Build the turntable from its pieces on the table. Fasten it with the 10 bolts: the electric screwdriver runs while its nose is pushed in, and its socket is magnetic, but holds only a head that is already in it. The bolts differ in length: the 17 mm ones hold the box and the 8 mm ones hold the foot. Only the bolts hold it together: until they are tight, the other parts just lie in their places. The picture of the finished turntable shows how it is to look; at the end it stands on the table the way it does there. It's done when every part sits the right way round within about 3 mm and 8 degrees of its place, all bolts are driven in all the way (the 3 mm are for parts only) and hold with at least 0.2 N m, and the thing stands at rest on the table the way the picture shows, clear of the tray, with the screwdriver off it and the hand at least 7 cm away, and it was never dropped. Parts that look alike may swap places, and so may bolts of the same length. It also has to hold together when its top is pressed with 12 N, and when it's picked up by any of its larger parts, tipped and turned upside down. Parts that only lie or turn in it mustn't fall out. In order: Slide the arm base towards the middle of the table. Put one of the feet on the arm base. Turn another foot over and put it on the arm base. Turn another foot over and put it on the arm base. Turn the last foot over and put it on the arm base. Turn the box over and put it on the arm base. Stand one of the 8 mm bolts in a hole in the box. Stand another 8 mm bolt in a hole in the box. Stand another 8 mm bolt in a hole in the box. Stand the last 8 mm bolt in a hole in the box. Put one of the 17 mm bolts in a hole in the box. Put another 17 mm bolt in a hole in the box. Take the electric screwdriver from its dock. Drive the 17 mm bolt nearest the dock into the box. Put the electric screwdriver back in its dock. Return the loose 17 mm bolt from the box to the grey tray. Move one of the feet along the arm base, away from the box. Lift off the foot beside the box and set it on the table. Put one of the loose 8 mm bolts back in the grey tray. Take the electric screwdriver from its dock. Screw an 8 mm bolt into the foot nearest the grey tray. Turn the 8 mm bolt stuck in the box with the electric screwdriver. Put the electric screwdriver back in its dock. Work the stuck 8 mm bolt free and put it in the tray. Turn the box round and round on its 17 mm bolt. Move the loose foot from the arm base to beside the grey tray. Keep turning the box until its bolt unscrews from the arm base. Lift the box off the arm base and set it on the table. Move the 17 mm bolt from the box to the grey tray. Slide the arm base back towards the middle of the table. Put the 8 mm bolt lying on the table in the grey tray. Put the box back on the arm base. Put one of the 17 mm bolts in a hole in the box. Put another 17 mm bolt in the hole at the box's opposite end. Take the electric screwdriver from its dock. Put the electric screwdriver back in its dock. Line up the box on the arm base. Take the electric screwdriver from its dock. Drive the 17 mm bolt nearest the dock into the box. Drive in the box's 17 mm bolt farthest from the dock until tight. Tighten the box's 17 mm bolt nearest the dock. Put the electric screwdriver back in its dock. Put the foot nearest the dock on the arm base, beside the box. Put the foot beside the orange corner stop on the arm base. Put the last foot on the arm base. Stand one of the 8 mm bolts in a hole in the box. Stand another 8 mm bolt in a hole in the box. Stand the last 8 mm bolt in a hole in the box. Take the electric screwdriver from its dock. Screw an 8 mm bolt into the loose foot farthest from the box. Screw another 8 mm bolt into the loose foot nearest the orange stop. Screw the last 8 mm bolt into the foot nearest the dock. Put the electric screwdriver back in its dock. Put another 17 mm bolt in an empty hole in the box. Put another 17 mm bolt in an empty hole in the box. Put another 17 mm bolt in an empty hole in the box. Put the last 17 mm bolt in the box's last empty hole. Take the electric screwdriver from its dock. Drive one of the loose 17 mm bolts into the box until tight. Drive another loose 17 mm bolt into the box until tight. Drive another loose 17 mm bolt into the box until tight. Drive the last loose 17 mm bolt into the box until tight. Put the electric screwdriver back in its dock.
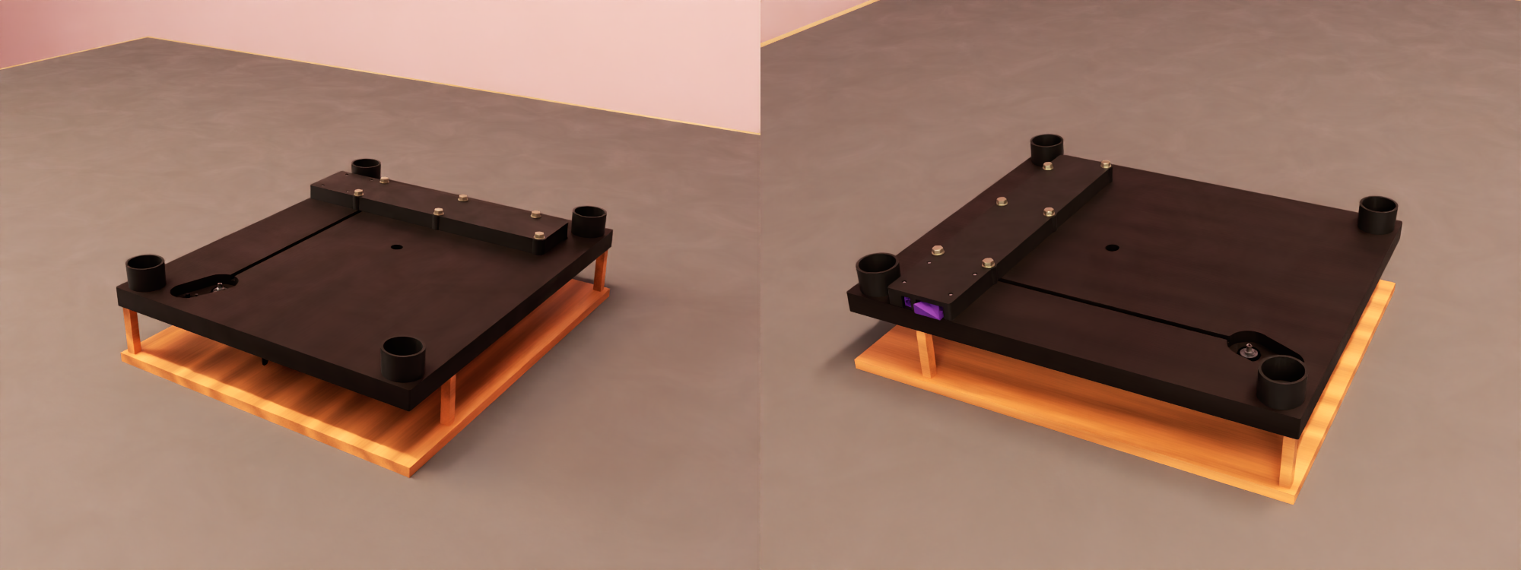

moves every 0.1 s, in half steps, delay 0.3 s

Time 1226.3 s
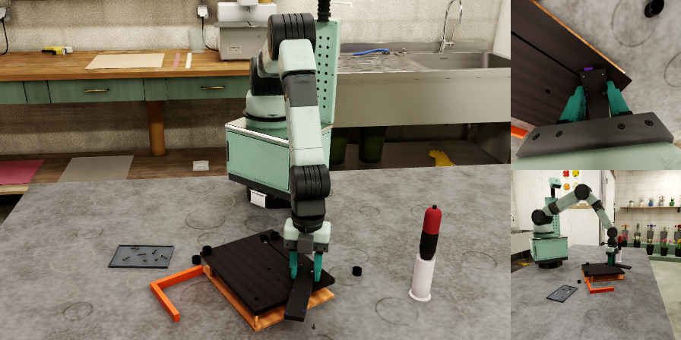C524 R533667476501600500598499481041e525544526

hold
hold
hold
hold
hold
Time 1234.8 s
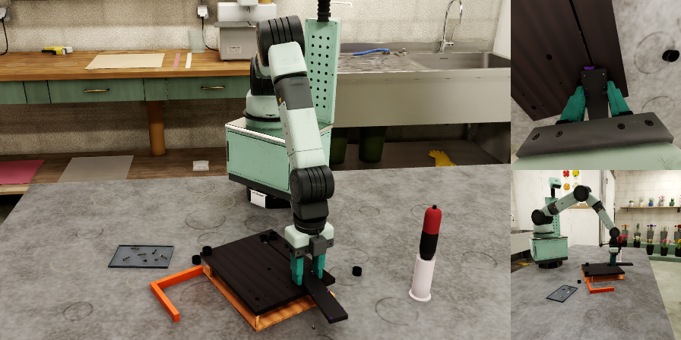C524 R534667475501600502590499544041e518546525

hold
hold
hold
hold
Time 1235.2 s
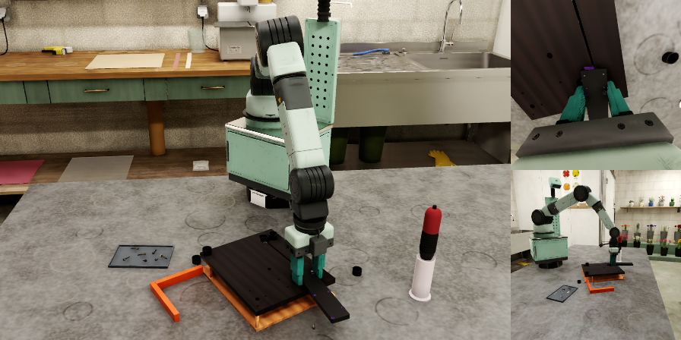C524 R534667475501600502589499546041e518546525

hold
hold
hold
hold
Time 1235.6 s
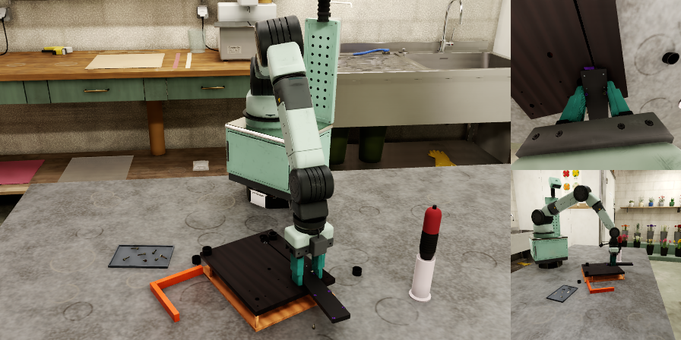C524 R534667475501600502588498547041e518546525

hold
hold
hold
hold
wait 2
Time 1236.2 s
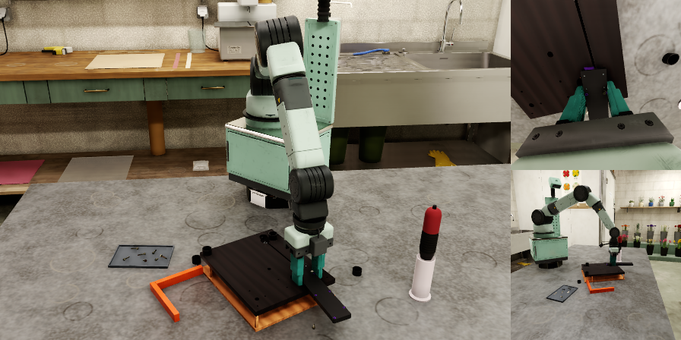C524 R534667475501600502588498547041e518546525

hold
hold
hold
hold
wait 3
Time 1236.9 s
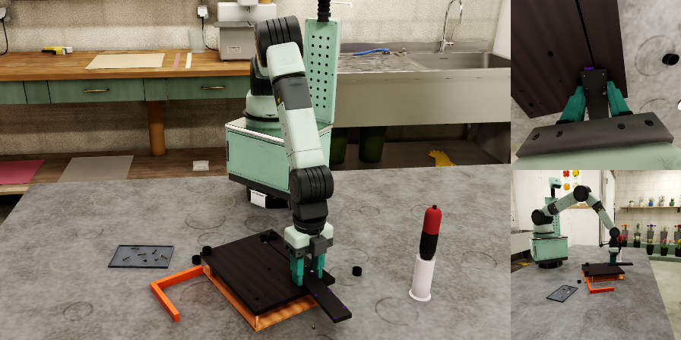C524 R534667475501600502588498548041e518546525

hold
hold
hold
hold
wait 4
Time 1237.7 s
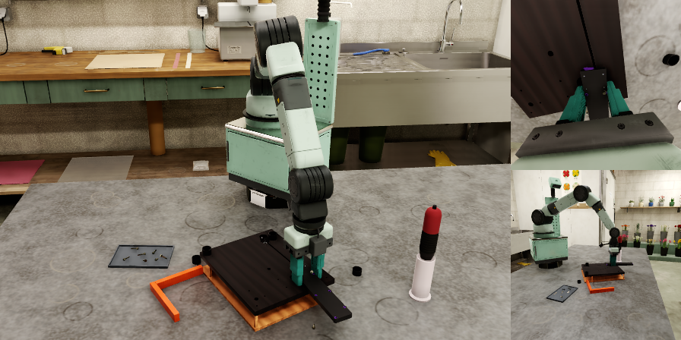C524 R534667475501600502588498548041e518546525

hold
hold
hold
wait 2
R499502498498492501500
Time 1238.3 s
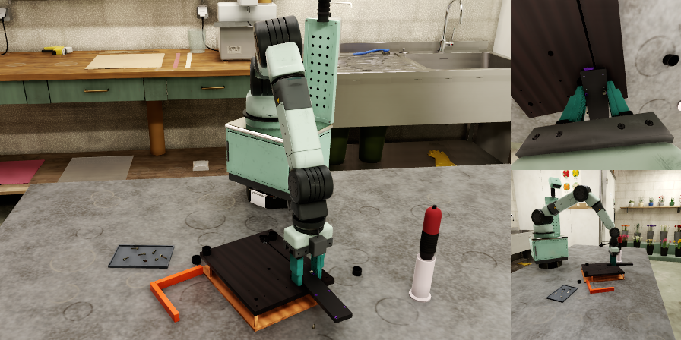C524 R534667475501600502588498548041e518546525

R501502497497482502500
R501502497497474504500
R501502497499468503500
R500502496498466501500
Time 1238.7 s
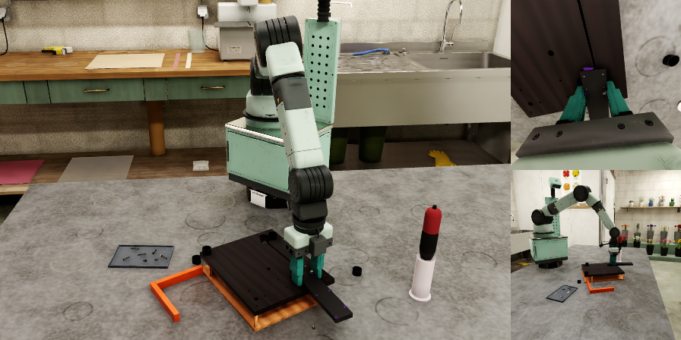C524 R534667474501600501586498550041e517546525

R500502496498466501500
R499502494497466502500
R501502493497466502500
R500502496497466502500
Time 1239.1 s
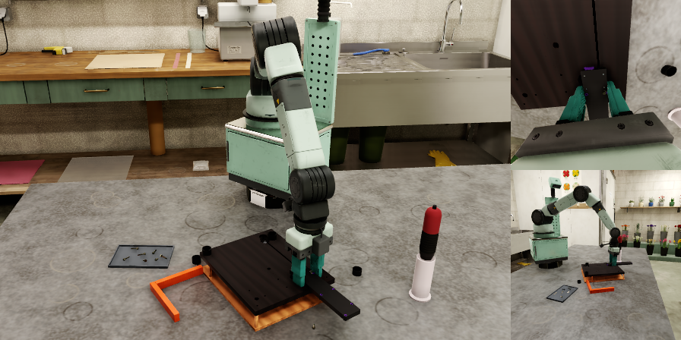C524 R534667474501600502577498564041e516547524

R500502496497466502500
R500502496497468502500
R499502494498468501500
R499502494498474501500
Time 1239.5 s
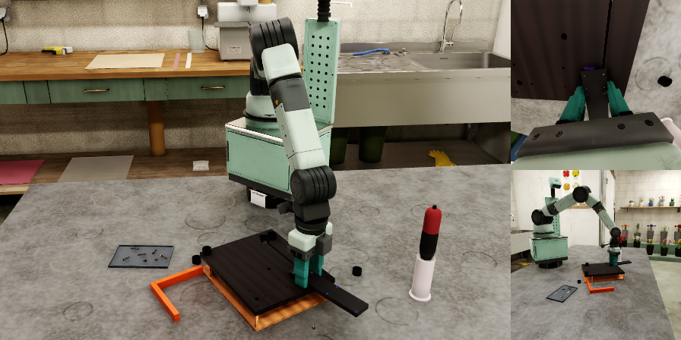C524 R535667474500600502563498578041e515548524

hold
hold
hold
hold
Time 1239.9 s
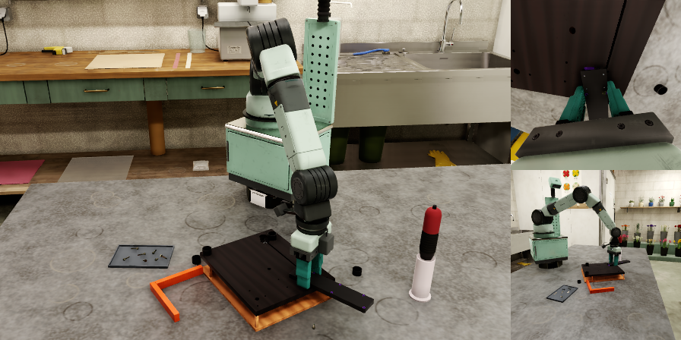C524 R535667474500600502555498584041e514548524

hold
hold
hold
hold
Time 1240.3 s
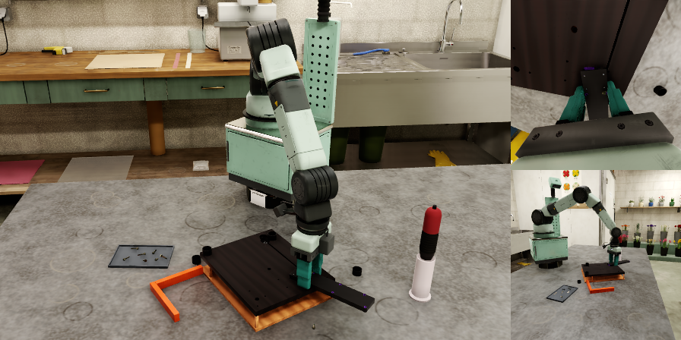C524 R535667473500600502553498585041e514548524

hold
hold
hold
hold
hold
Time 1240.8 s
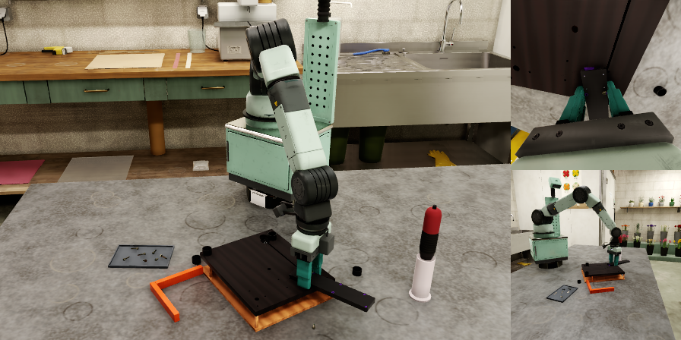C524 R535667473500600502553498585041e514549524

hold
hold
hold
hold
hold
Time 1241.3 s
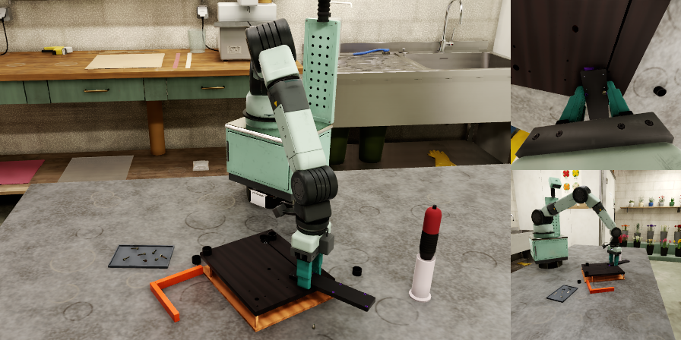C524 R535667473500600502552498585041e514549524

hold
R497502499
hold
hold
hold
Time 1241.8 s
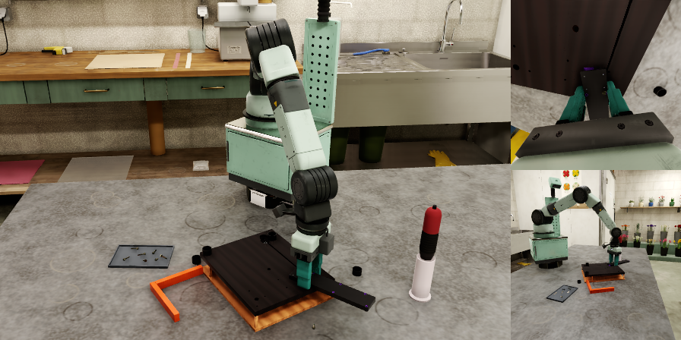C524 R535667473500600502552498585041e514549524

hold
hold
hold
hold
hold
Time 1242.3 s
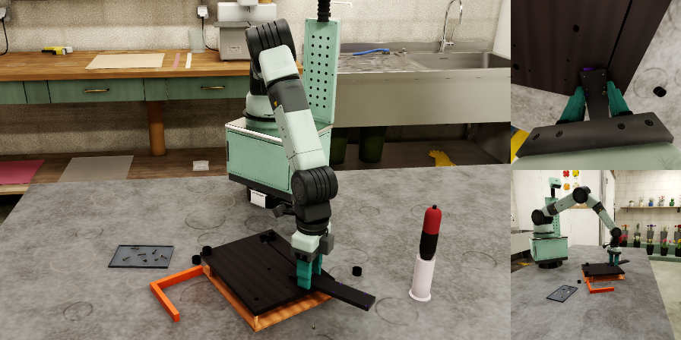C524 R535667473500600502552498585041e514549524

hold
hold
hold
hold
hold
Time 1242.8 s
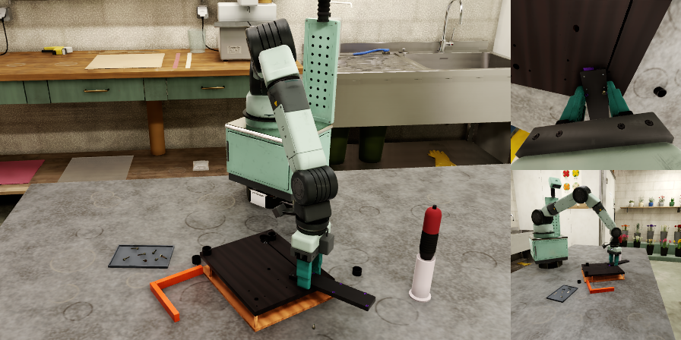C524 R535667473500600502552498585041e514549524

hold
hold
hold
hold
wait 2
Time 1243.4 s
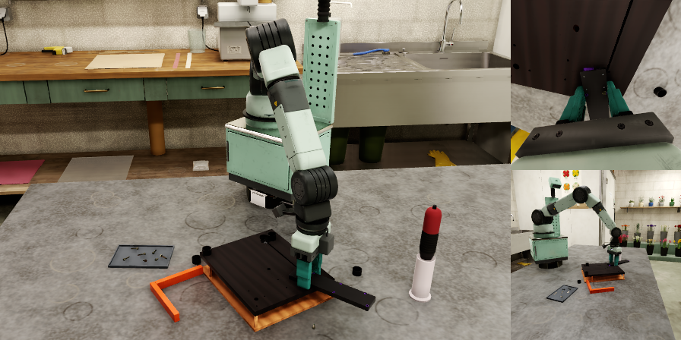C524 R535667473500600502552499586041e514549524

hold
hold
hold
hold
